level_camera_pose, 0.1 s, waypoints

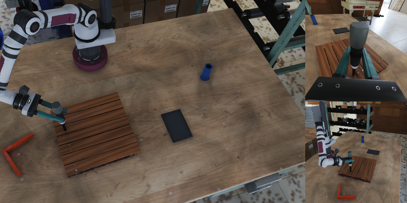R -260 1036 559, 93 31 -18, -19 0 -98, 29. Camera 1210, 7 85 52, 100 -8 0
R435759390593531482481500402029

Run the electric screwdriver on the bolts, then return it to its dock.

R435759389593532481480500402000
